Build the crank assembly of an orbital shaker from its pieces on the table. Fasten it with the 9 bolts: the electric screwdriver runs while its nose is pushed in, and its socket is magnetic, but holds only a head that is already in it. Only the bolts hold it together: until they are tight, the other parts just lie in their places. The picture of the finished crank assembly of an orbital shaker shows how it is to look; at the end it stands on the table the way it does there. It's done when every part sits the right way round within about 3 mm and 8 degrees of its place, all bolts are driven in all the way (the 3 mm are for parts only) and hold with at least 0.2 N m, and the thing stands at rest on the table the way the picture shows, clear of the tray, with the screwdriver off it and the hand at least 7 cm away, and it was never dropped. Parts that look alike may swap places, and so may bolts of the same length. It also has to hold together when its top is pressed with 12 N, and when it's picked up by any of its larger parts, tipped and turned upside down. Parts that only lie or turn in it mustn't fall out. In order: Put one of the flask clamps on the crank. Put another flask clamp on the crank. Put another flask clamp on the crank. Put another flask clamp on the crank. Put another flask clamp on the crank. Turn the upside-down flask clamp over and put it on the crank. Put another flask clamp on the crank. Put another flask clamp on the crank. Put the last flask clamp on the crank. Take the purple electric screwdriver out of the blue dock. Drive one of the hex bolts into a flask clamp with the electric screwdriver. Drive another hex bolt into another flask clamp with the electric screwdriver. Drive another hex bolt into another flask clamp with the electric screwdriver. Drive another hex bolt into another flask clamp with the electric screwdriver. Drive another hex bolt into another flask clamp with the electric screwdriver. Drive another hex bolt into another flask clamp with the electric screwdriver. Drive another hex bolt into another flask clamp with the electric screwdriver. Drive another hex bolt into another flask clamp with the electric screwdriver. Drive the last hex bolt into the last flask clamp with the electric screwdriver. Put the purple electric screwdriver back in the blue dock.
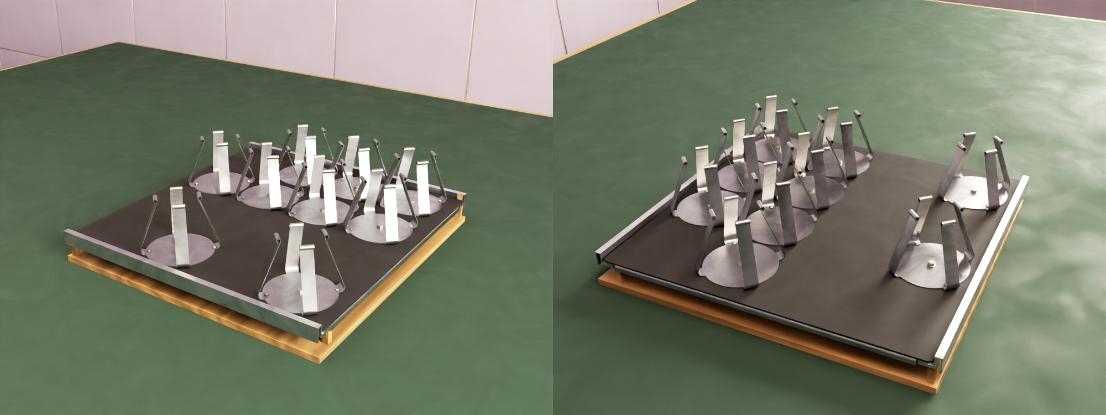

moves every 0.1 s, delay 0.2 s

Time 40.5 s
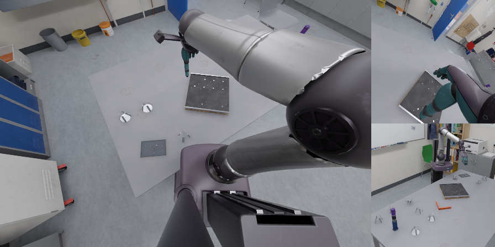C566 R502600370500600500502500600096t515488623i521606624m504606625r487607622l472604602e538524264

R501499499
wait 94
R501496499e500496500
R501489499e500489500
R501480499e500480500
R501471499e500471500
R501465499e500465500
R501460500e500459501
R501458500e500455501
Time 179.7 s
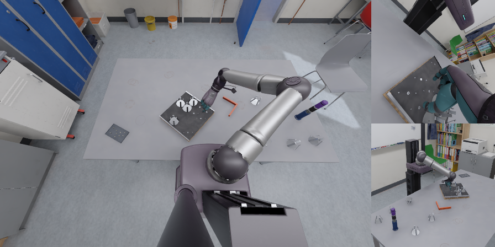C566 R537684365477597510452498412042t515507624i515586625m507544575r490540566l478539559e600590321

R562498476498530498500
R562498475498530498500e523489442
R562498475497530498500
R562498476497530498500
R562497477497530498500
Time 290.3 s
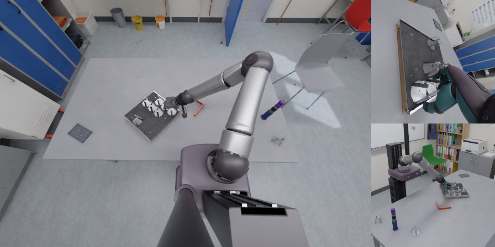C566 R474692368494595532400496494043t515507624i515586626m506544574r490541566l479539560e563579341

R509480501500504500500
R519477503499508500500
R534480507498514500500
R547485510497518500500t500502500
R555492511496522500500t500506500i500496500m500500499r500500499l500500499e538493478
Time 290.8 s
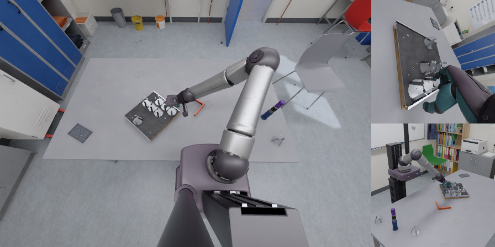C566 R477686369496595532400496499043t515507624i515586626m506544574r490541566l479539560e564574338

R558496512496523500500t501511500i501491500m500500497r500500497l500500497
R560497512496524500500t500498500i500501500m500500501r499500500l500500501
R562496512497524501500m500500501r500500501l500500501
R562495513497525501500
R562496512497525501500r500500501
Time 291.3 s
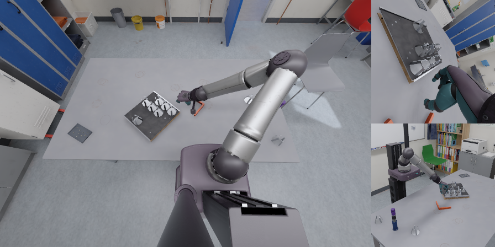C566 R499683373505596527404497529036t515512625i515583626m506544573r490540565l479539559e578570329

R561496512496524501500
R560497511496524501500
R560497511497524502500
R560498511497525502500
R561498511497525502500e519497477
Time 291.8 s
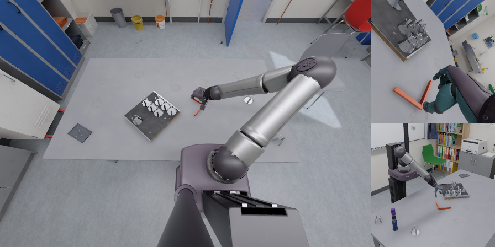C566 R524681378511598519420497560043t515507624i515587626m506544574r490540566l479539560e589567318

R561498511497525502500
R561498511498524502500
R561498511498524502500
R562497511498524503500
R561496511498524503500
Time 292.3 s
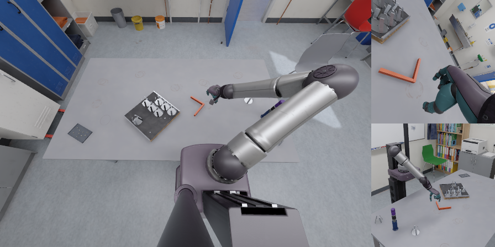C566 R549681383513599511446498584043t515507624i515587626m506544574r490540566l479539560e596565309

R562497512498525503500
R561497512499524503500e499495495
R561497513499524503500
R561497513499524503500
R561496513499525503500e488493508
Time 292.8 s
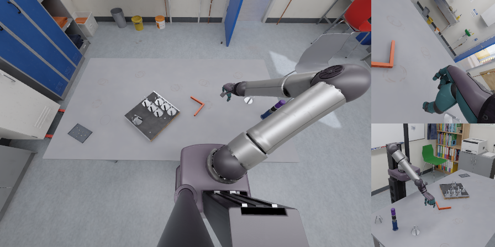C566 R574680387510599504477499597043t515507624i515587626m506544574r490540566l479539560e597562305

R560496512500525503500
R559496511500524503500
R559497511500524503500
R559495513501523503500e440494549
R561493514501524503500
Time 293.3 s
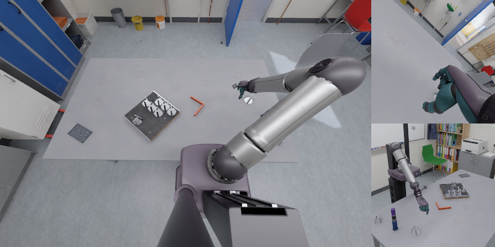C566 R598680392506600500511500599043t515507624i515587626m506544574r490540566l479539560e592559308

R561492513501523503500
R559493510501523502500
R548495507501519502500
R535496505501514501500
R520498503500509501500
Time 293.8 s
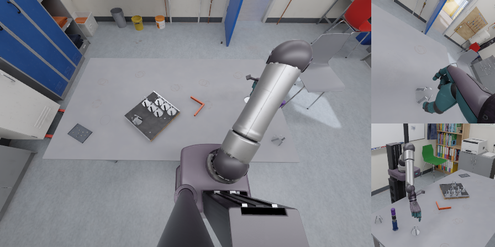C566 R622678397501600500543500590043t515507624i515587626m506544574r490540566l479539560e572561326

R510499501
hold
hold
hold
hold
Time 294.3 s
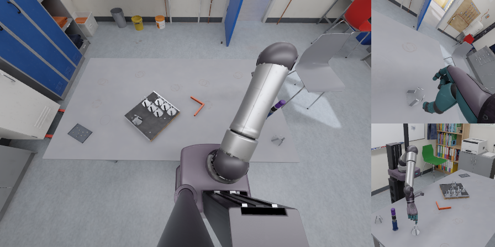C566 R629677398499600500552501586043t515507624i515587626m506544574r490540566l479539560e568566332

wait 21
R499503499499500498500
R499508500498500495500
R498518501495500490500
R496527502492499485500
R495534502490499483500
R495538501490499482500
